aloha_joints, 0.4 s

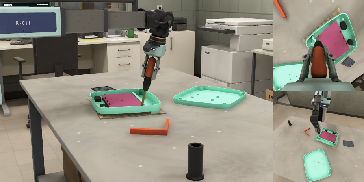R joints -12 88 148 148 9 -98 -32, 742 177 162, -19 13 -97, -68 70 23, 30. Torso joints 675. Base. Camera 56 -1239 473, 40 89 -23, 91 -41 -1
[-0.202, 1.539, 0.148, 0.148, 0.153, -1.706, -0.567, 0.31, 0.675, 0.000, 0.000, 0.000]

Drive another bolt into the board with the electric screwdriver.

[-0.181, 1.520, 0.155, 0.155, 0.191, -1.714, -0.578, 0.21, 0.674, 0.000, 0.000, 0.000]
